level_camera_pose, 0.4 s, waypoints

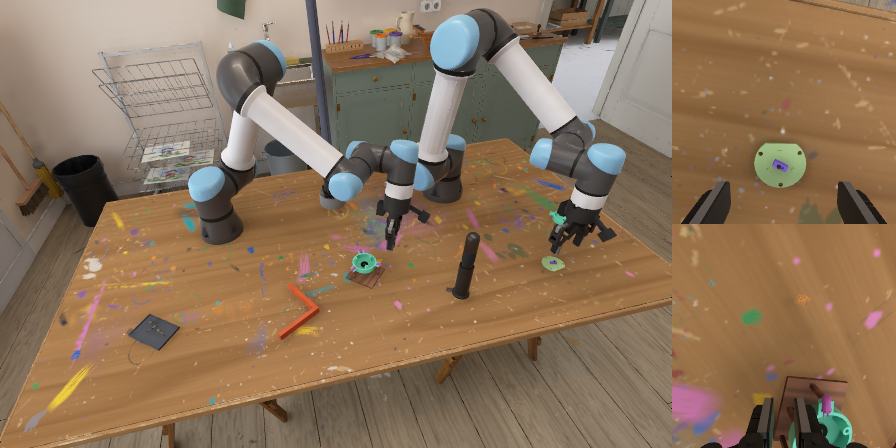R 121 759 840, -12 96 -23, -31 -26 -91, 16. L 607 751 786, -1 100 -1, -92 -1 -38, 76. Camera 853, -4 63 78, 100 6 0
R530690460488596477469474409016 L652688447499600499408499462076

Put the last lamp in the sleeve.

R528690456487596477468474409016
